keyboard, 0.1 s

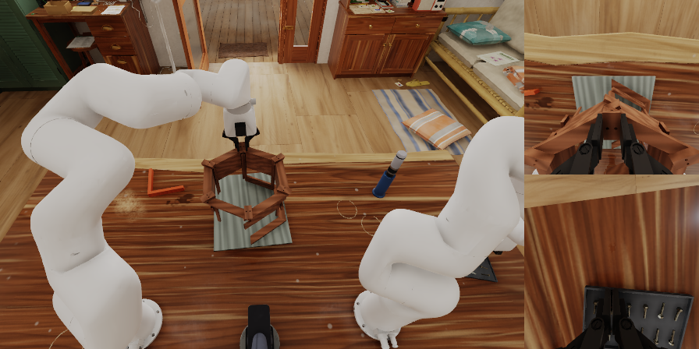R 714 774 354, 19 98 -2, -8 0 -100, 2. L -69 604 641, 1 100 1, 99 -1 11, 21. Camera 804, 0 77 64, 100 0 0

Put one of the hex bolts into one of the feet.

R> x2 L> z15
